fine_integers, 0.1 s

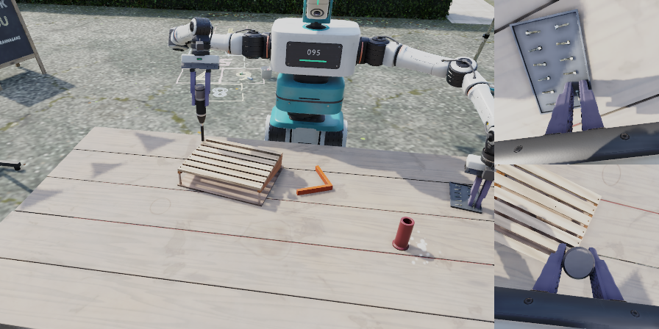R 348 -390 249, 34 2 -94, 8 -100 1, 36. L 482 577 15, 0 0 -100, 27 96 0, 11. Base. Camera 1634 -20 875, -82 -13 -56, -15 99 0
34832,-38970,24946,-30885,-1194,-5369,3582,48214,57691,1524,-4228,-31105,18,1090,0,0,0

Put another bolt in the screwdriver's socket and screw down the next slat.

34779,-38942,25090,-30872,-1175,-5369,2030,48372,57663,2405,-4227,-31112,22,1090,-14,-1,1
